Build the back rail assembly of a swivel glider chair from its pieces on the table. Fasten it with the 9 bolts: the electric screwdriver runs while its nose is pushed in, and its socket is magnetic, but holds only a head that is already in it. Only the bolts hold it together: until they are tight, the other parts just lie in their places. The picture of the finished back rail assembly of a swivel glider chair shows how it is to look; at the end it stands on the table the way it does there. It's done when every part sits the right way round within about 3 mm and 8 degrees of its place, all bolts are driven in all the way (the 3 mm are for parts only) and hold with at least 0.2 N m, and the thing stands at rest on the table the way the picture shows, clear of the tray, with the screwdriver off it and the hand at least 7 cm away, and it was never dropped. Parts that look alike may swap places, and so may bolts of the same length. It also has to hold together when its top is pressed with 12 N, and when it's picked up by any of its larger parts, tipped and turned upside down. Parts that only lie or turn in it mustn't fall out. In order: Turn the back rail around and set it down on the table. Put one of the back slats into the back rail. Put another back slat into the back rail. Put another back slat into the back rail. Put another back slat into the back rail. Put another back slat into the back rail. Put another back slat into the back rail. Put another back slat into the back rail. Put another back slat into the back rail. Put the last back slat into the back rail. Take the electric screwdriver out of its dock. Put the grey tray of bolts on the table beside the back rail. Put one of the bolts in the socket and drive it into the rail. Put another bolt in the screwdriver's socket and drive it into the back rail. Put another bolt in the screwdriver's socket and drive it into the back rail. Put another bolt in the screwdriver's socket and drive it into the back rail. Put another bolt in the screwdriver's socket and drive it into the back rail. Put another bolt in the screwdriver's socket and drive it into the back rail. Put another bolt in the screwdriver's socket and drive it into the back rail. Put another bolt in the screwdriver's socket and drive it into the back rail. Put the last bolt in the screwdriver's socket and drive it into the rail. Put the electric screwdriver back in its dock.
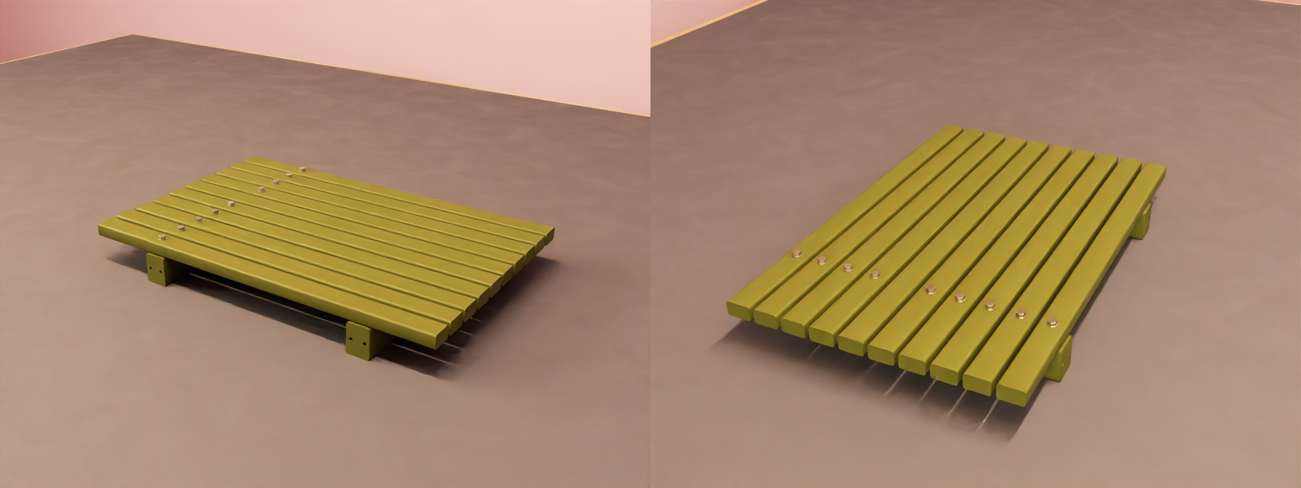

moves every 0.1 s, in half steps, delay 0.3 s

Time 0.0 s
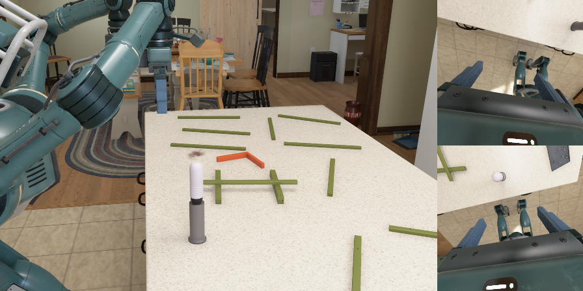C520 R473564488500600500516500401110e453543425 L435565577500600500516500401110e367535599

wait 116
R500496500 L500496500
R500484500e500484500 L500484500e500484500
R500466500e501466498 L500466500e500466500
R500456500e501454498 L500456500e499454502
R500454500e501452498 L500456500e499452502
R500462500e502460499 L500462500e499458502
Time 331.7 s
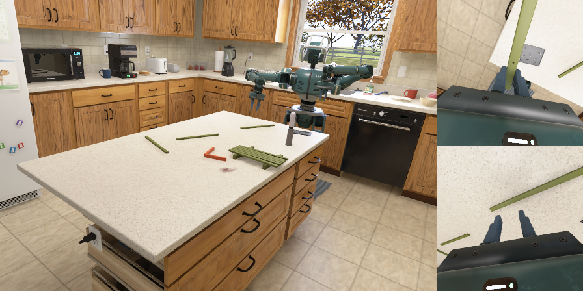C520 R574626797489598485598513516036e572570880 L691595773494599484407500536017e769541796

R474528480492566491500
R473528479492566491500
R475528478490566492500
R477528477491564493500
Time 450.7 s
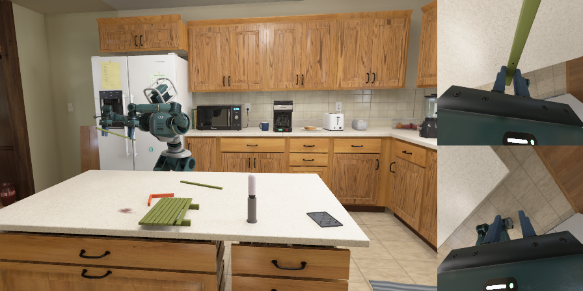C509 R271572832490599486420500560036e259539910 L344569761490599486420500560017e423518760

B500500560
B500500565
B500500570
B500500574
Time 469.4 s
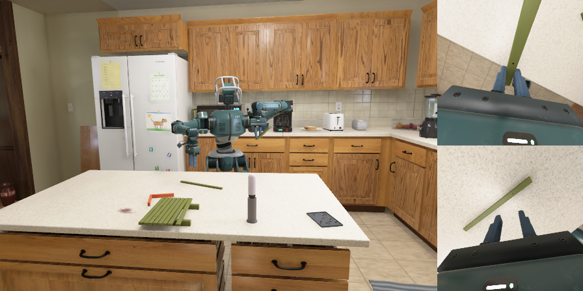C509 R456608703500600499449501586036e425551772 L566569746502599483401500487017e624518802

R492506500500568498500
R494506500498568498500
R494506502498566498500
R492506502500566498500
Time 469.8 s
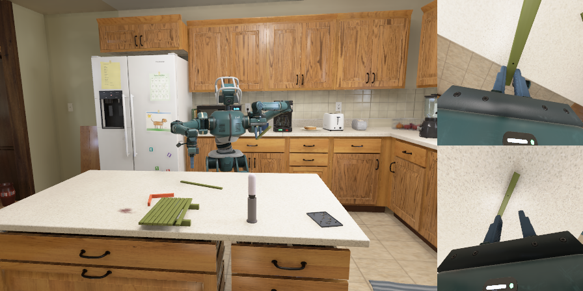C509 R455609704500600498498502600036e423551773 L566569746502599483401500487017e624519802

R492508500500566498500
R492508500498566498500
R494506502498566498500
R494504502500566498500
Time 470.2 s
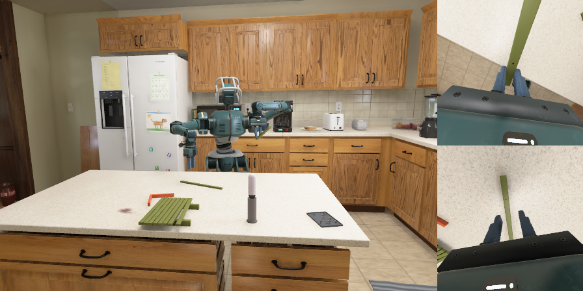C509 R453610704500600497547502588036e422552774 L566569746502599483401500487017e624519802

R494506500500566498500
R492508500498566498500
R494506502498566498500
R494504502500566498500
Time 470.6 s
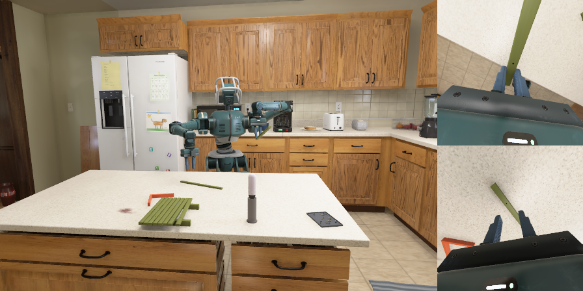C509 R452611704500600496584502553036e421553774 L566569746502599483401500487017e624519802

R494506500500566496500
R494506500498566496500e494496504
R494506502498566498500
R494506502500566498500
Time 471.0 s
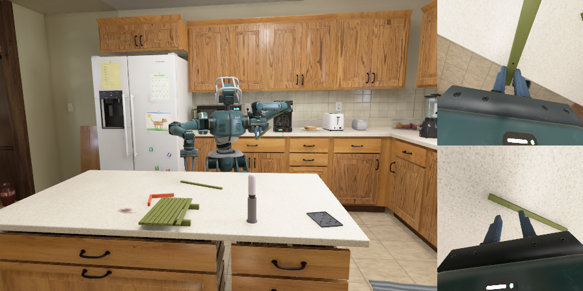C509 R450613704500600496600500505036e420553775 L566569746502599483401500487017e624519802

R494508502500568496500
R494504500498566496500
R492504502498564496500
R492506502500566496500
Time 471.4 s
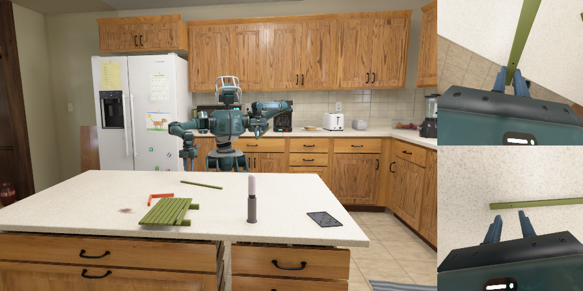C509 R449614704500600495590498456036e419553776 L566569746502598483401500487017e624518801

R494506500500566496500
R494506500500568496500
R494506502498566496500
R492506502498566496500
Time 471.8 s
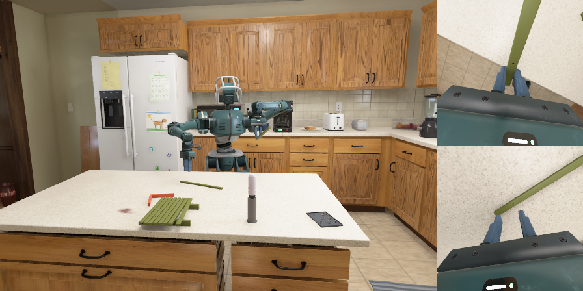C509 R447615705500600494557495418036e417554777 L566569746502599483401500487017e624518801

R492506502498566494500
R492506502500568494500
R492506502500566494500
R494510500500560496500
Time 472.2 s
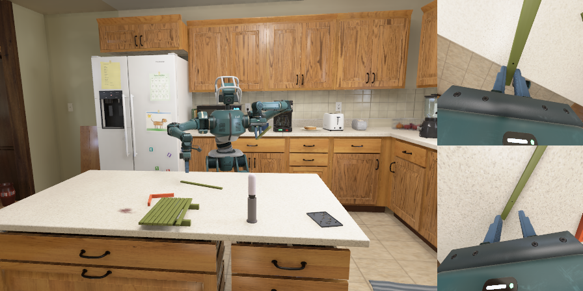C509 R446617705499600493510493401036e416555778 L566569746502599483401500487017e624518802

R494520500500548496500e498502502
R498526502500532498500
R498524502498516500500
R500518500500506500500
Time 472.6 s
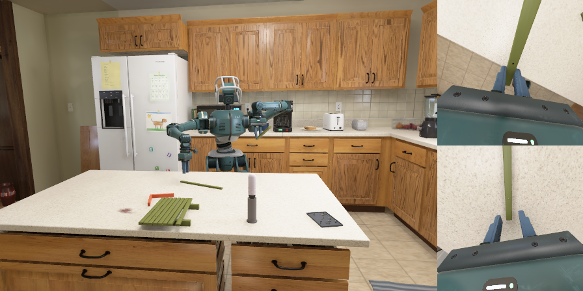C509 R444618705500600493461493408036e415556779 L566569746502599483401500487017e624518801

hold
hold
R500500502
hold
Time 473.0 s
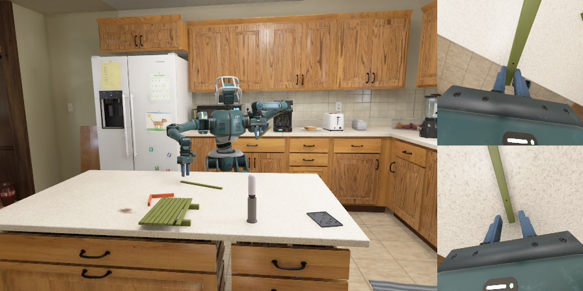C509 R443623705500600492446493416036e415558779 L566569746502599483401500487017e624518802

hold
hold
hold
hold
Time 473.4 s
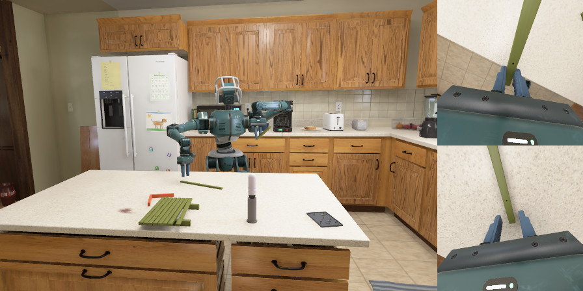C509 R443624706500600492447493416036e415558779 L566569746502599483401500487017e624518802

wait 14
R500506500
R500518498
R500530498
R502538500
R502538500498500500500
R500530500
R500516500
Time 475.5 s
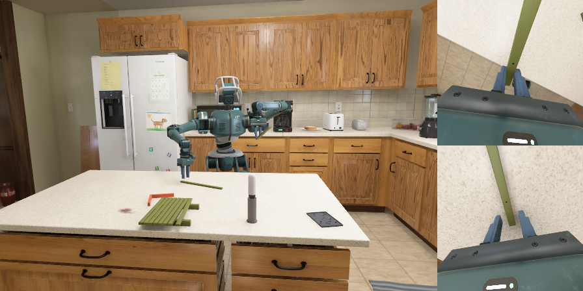C509 R443627705500600493447494416036e416559778 L566569746502599483401500487017e624518802

hold
hold
R500500500500500500464
hold
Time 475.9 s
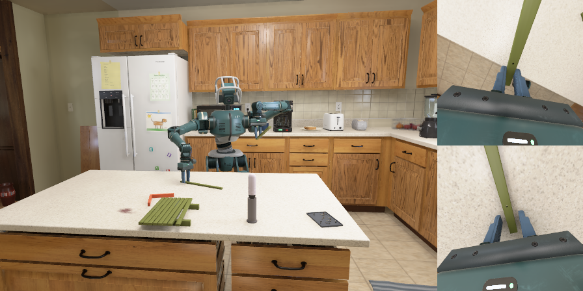C509 R444634705500600492447493416036e417562778 L566569746502599483401500487017e624518802

hold
hold
hold
hold
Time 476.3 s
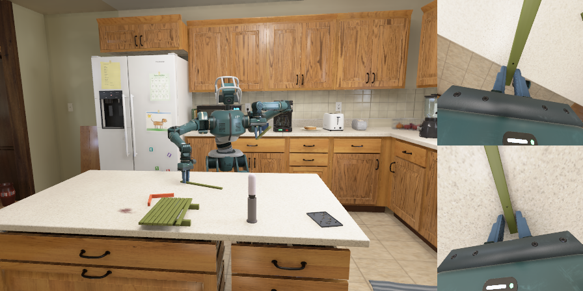C509 R444634705500600492447493416021e417562778 L566569746502599483401500487017e624518802

R500496500
R500486500
R500470500
R500450500
R500438500500500498500
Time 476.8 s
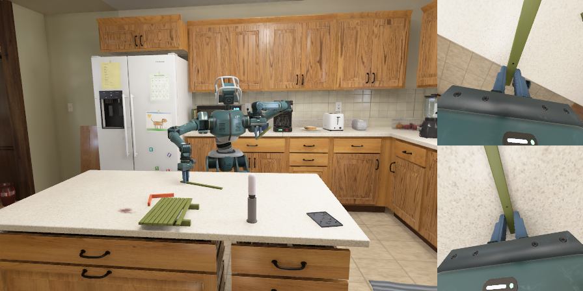C509 R444634705500600492447493416017e417562778 L566569746502599483401500487017e624518802

R500444500
R500460498
R500480498
hold
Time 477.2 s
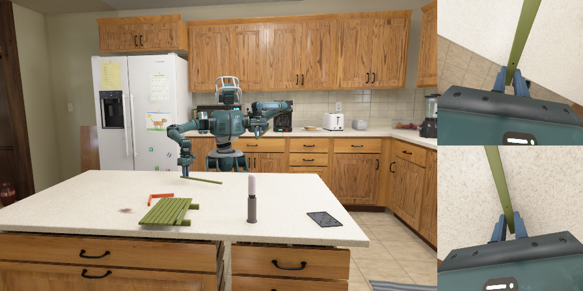C509 R444624705500600492447493416017e415558779 L566569746502599483401500487017e624518802

hold
hold
hold
hold
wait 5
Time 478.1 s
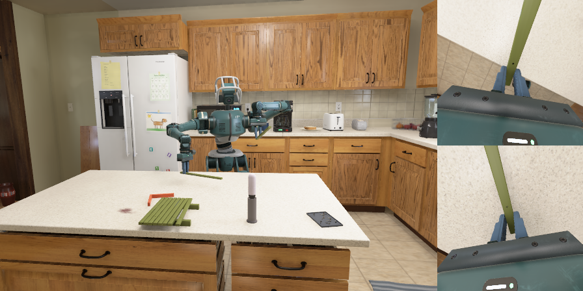C509 R444619705500600492447493416017e415556779 L566569746502599483401500487017e624518802

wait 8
R502498502500496500500
R504496504498488500500
R508492506498476502500
R514486509498458504500
R520482511500442504500
R523480515500436506500
R525480515498434506500
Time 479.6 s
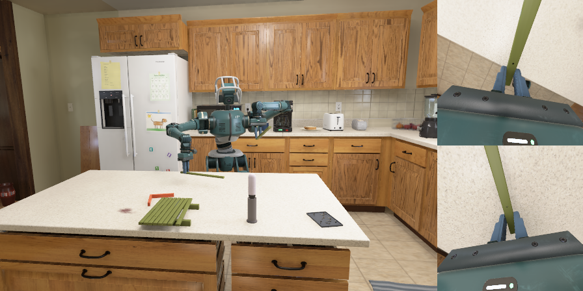C509 R445618706500600491455492411017e414556779 L566569746502599483401500487017e624518802

R525480513498434504500
R525478513500434504500e498484500
R525478515498434506500
R525478513498434506500
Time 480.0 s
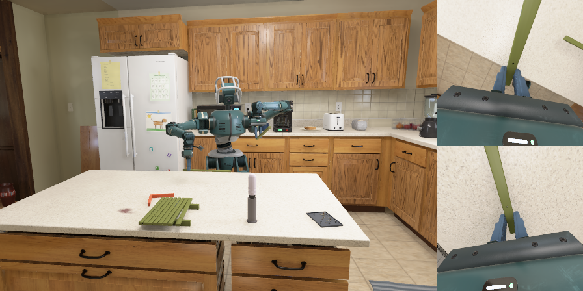C509 R450614709500600491502491400017e413554780 L566569746502599483401500487017e624518802

R525478513498432506500
R525478513498432506500
R525480513500434506500
R525480515500434506500
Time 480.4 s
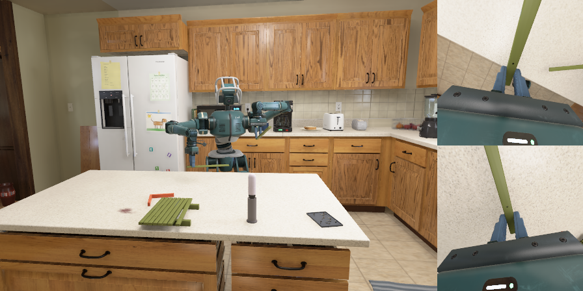C509 R455609712500599490551491415017e413551780 L566569746502599483401500487017e624519802

R525478515498432506500
R525478513498434506500
R527480513498432508500
R527480513498432508500e506486494
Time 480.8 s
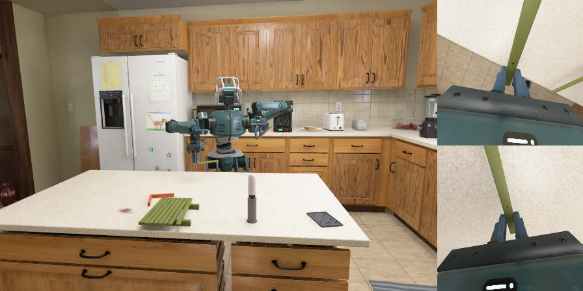C509 R461604715501599489588494452017e413550780 L566569746502599483401500487017e624519802

R527480513500432508500
R525482513500434508500
R525484513498434508500
R525478513498432506500
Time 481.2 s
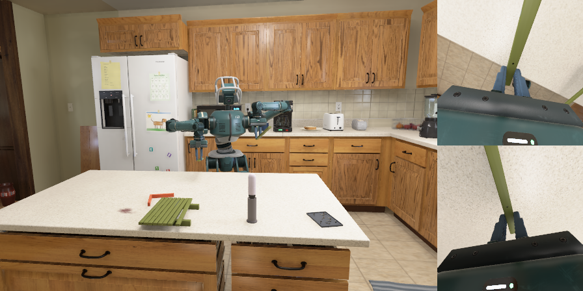C509 R467600718501599488600500503017e414548779 L566569746502599483401500487017e624518801

R525476513498432508500
R525478513498432508500
R525480515498434508500
R523480513498434510500
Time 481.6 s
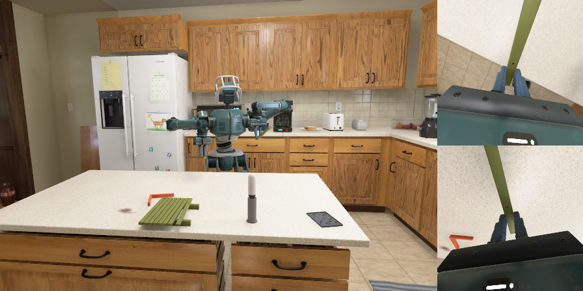C509 R472596721501599487585506552017e415546778 L566569746502599483401500487017e625517801

R523478513498434510500e510484496
R525478515500432510500
R523478515500432510500
R523478515498432510500
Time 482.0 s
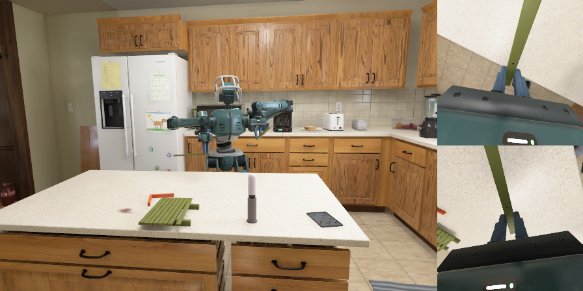C509 R477591724501599486548512587017e417544777 L566569746502599483401500487017e625517801

R523480515498432510500
R525478513498434510500
R525478513498434510500
R523478513498434510500
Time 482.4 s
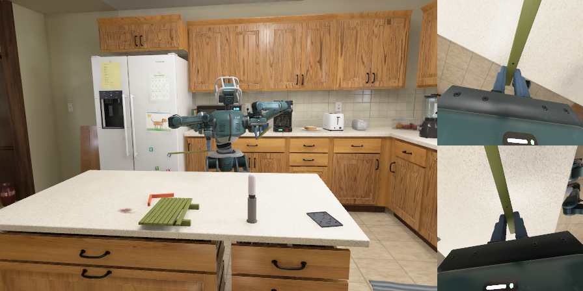C509 R482586728501599486497514599017e419541776 L566569746502599483401500487017e624519802

R525478515498432510500e510484496
R525480515496432510500
R525480515496432510500
R525480513498434510500
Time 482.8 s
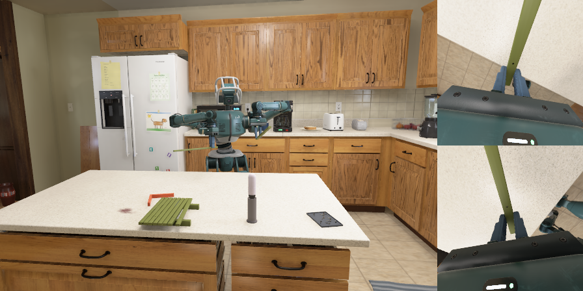C509 R487581731501599485447513584017e422539774 L566569746502599483401500487017e624519802

R525478513499434512500
R525478513497434512500
R523480513496436510500
R519482513498444510500
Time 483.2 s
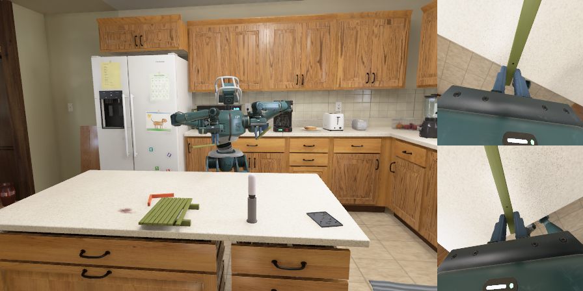C509 R493577734502599484412509546017e425537773 L566569746502599483401500487017e624518802

R514486509498460508500
R510492504498474504500
R504496502
hold
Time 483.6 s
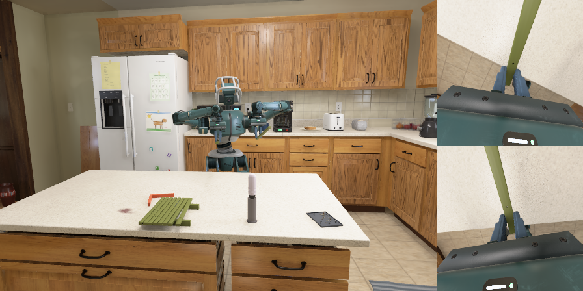C509 R498573737502599483400502499017e428535772 L566569746502599483401500487017e624518802

hold
hold
R500500500
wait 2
R500500500500498500500 B500502500
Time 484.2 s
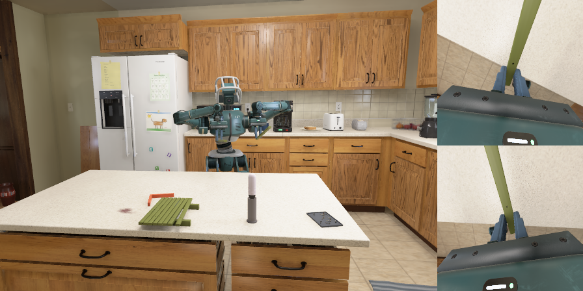C509 R499571737502598483401500488017e429534771 L566569746502599483401500487017e624518802

B501504499
B501506498
B501509498
B501511498
B502512497
B502514497
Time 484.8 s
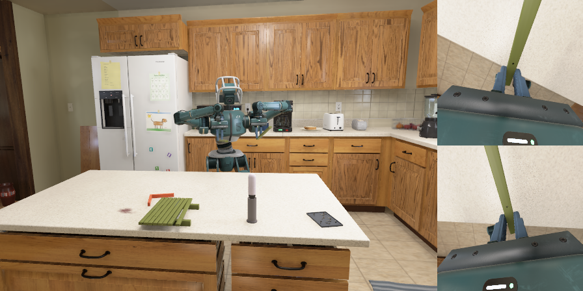C509 R500572737502599483401500487017e431534771 L567569745502599483401500487017e626518801

B502516496
B503519496
B503521496
B503522495
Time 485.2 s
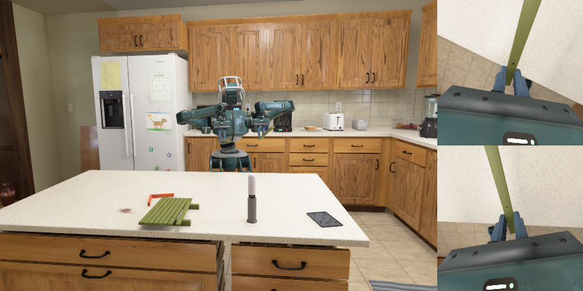C509 R504572737502599483401500488017e435534772 L572569745502599483401500488017e631518800

B503524494
B504525494
B504527494
B504529494
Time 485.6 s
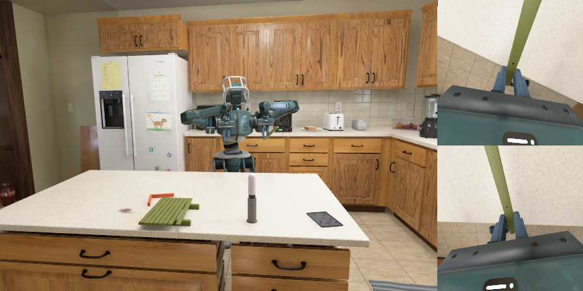C509 R512572737502599483401500489017e443534773 L580569744502599483401500489017e639518799

B504530494
B505531493
B505533492
B505534492
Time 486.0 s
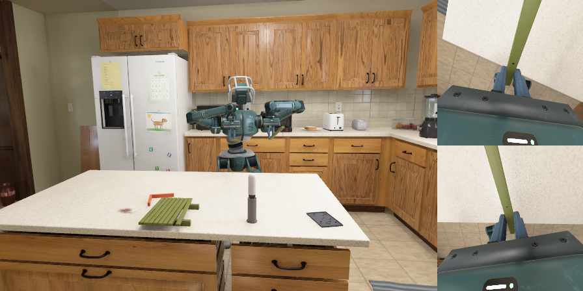C509 R522572737501599483400500491017e454534774 L589569743501599483400500491017e650518796

B505534493
B505536492
B505537492
B505537492
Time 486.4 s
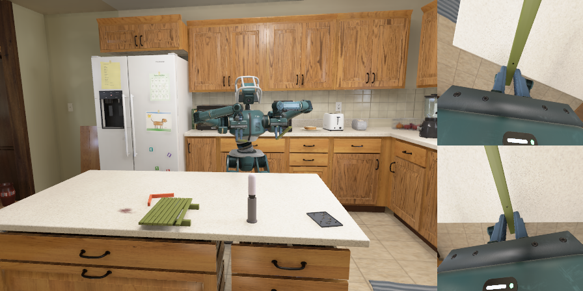C509 R534572737501599483400500494017e466534775 L601569741501599483400500494017e663518793

B506538491
B506539491
B506540491
B505540491
